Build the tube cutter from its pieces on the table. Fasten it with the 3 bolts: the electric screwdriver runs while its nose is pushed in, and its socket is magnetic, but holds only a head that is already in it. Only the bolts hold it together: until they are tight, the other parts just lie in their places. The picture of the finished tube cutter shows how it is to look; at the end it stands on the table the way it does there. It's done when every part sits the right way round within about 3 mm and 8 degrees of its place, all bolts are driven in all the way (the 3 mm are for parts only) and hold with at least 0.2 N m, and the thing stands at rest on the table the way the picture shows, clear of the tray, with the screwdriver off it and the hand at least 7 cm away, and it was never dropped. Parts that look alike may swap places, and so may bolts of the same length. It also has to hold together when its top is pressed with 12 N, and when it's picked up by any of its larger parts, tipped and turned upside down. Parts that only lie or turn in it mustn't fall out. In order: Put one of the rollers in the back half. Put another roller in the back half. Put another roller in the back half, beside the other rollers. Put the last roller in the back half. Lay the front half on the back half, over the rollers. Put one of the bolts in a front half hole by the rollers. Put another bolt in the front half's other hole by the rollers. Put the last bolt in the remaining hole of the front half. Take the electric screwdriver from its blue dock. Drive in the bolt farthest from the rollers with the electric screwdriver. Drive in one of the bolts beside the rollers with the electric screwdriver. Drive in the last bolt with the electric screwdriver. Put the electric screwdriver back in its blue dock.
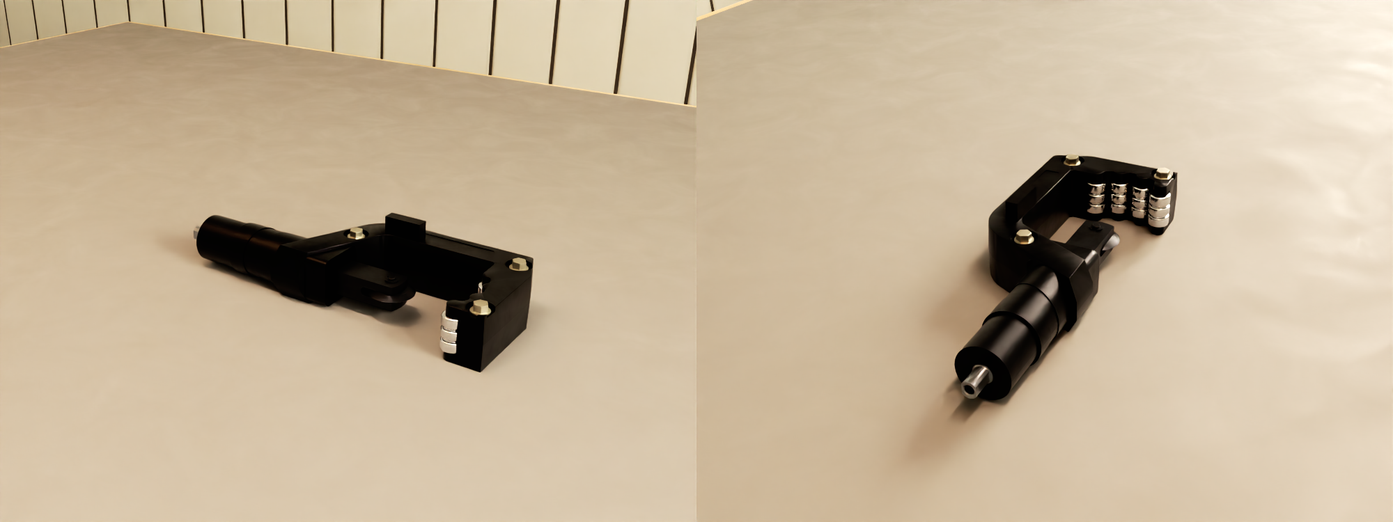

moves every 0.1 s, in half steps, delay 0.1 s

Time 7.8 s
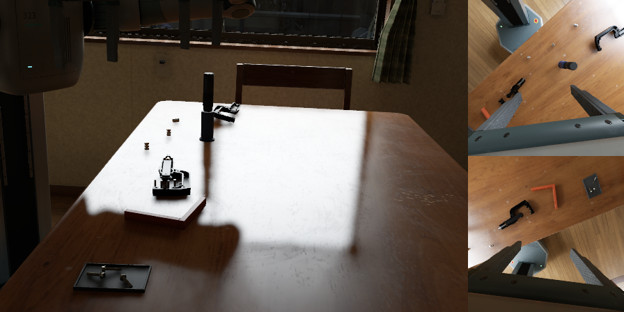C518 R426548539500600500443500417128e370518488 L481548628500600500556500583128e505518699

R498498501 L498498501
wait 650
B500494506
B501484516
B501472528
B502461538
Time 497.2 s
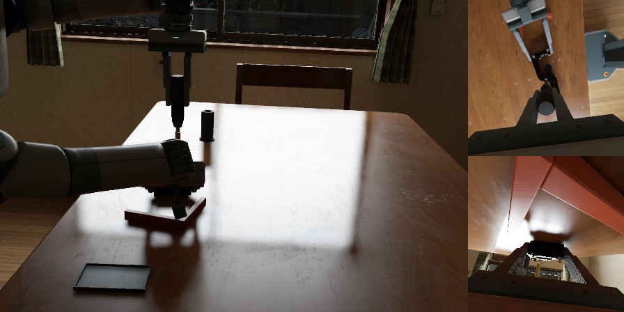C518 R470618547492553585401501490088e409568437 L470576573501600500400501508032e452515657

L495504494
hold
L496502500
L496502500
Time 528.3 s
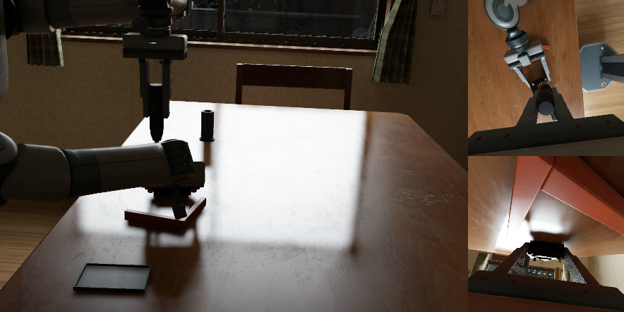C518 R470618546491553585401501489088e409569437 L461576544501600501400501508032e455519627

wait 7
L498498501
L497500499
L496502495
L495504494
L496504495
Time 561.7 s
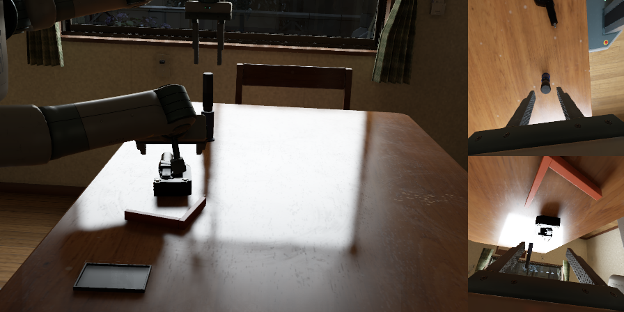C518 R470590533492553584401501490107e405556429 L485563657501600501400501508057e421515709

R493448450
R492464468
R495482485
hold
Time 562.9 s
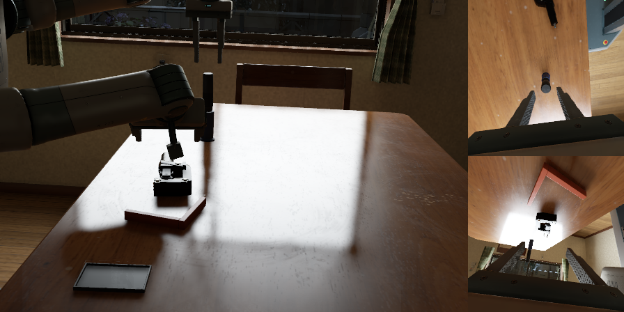C518 R469581524491553584401501490107e401550424 L485562657501600502400501508057e421515709

done
